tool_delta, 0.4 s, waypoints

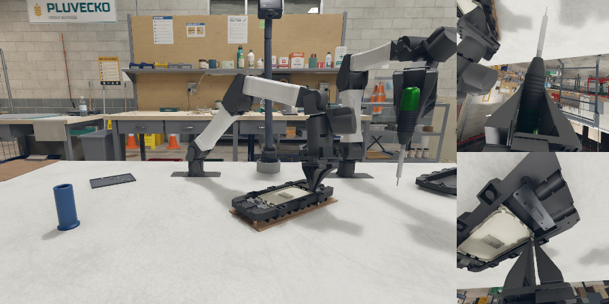R 244 258 677, 3 97 -26, 99 1 15, 6. L 434 58 602, -58 57 -59, 71 0 -70, 35. Camera 312, 0 22 98, 100 0 0

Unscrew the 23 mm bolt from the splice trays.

R500501500480500426494 L500500500500500500490
